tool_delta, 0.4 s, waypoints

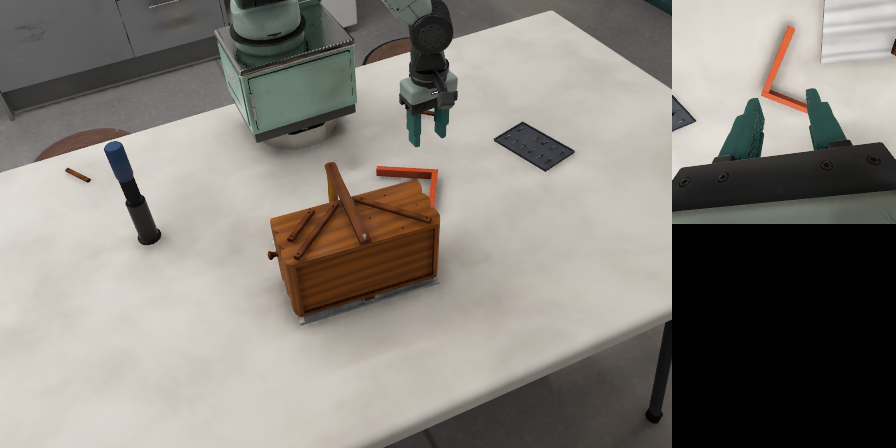R 117 755 989, 0 100 0, -91 0 -41, 46. Camera 920, -5 70 71, 100 8 0

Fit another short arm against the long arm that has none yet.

R398409541500500467500
